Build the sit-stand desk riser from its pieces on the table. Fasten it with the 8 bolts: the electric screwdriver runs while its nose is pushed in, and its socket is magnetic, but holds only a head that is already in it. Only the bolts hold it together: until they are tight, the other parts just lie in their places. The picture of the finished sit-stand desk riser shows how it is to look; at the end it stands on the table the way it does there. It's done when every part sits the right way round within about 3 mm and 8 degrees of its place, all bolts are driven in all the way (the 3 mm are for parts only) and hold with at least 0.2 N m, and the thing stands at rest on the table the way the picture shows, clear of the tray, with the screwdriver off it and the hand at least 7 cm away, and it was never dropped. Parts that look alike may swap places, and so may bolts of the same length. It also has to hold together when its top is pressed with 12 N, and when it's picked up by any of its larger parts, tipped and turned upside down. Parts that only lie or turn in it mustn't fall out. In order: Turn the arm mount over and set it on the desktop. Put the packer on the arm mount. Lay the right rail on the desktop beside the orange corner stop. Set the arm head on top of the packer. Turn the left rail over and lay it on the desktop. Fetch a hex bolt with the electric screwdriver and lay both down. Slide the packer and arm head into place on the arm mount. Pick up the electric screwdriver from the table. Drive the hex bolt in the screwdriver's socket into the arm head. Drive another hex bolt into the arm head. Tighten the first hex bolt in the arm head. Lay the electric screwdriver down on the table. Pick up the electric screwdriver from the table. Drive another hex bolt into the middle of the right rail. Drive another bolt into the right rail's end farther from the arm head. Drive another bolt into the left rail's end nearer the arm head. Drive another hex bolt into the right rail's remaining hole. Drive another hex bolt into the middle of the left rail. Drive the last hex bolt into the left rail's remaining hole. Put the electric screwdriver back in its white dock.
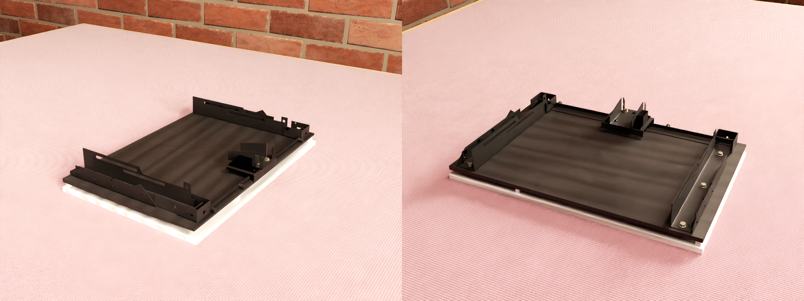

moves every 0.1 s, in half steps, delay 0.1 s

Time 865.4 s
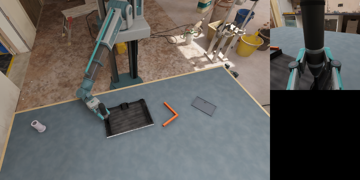C552 R454690354572496431431497428034e419684413

hold
hold
R500508498
hold
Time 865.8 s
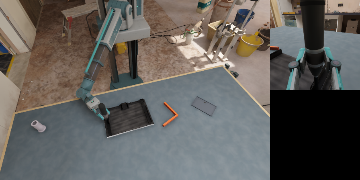C552 R454691354572496431431497428034e419684413

hold
hold
hold
hold
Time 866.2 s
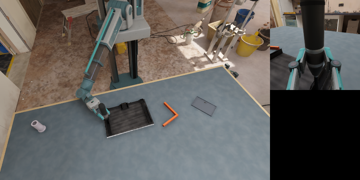C552 R454691354573496432432497427034e418684413

hold
hold
hold
hold
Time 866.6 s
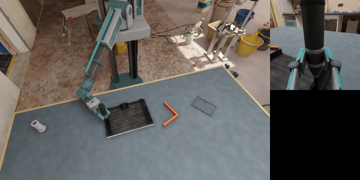C552 R454691354572496431431497428034e419684413

hold
hold
hold
hold
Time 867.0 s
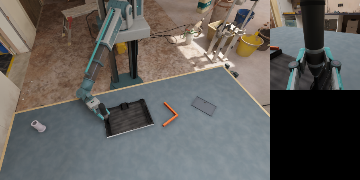C552 R454691354572496431431497428034e419684413

hold
hold
hold
hold
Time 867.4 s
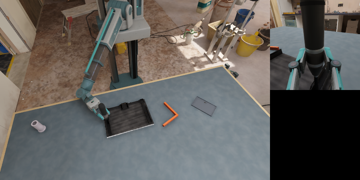C552 R454691354572496431431497428034e419684413

hold
hold
hold
hold
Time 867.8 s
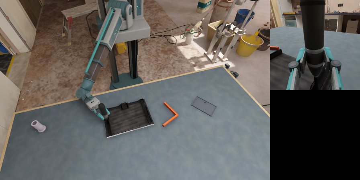C552 R454691354572496431431497428034e419684413

hold
R500504498
R500500498
R500496498
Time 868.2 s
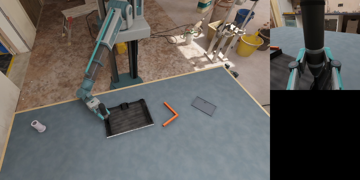C552 R454691354572496431431497428034e419684413

R500494498500496500500
R500494498500494500500
R500494498500492500500
R500492498
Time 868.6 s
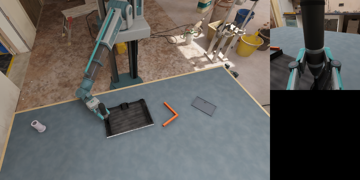C552 R454690354573497432432497427034e418683412

R500490498
hold
hold
hold
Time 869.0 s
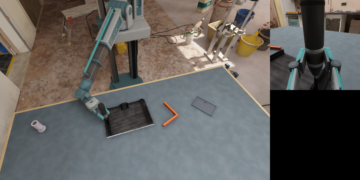C552 R454689354575497434434497425034e417682411

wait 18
R500490502
R499478504
R501458504500500502500
R505440505499500504500
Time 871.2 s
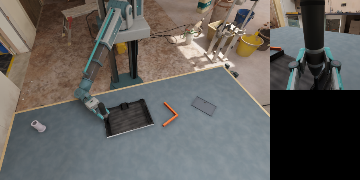C552 R454688354575497434434497425034e417682411

R521442505492502515500
R540458511484502529500
R557480514476504544500
R569498517472502556500
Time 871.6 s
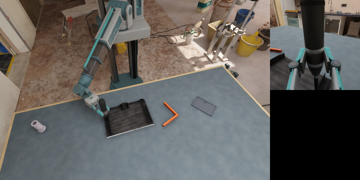C552 R456680355575500433434490426034e420673413

R573506520470502563500
R576510522469500567500
R576514522469496567500
R578516521471494569500
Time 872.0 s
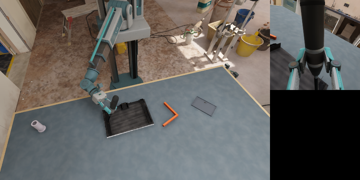C552 R468681358572513432441459430034e431666418

R578516521471490569500
R578516521473488568500
R576514522473486566500
R573514520475484566500
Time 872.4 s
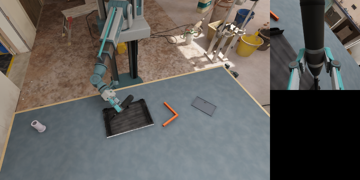C552 R480686361567529431465430437034e444661422

R571512520477480566500
R571512520477478568500
R576512522479476568500
R580514521479474566500
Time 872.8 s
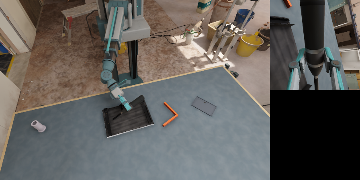C552 R493690365559545433505415447034e461655426

R580514521481472565500
R580514521483470565500
R578512521485468565500
R576510524487466564500
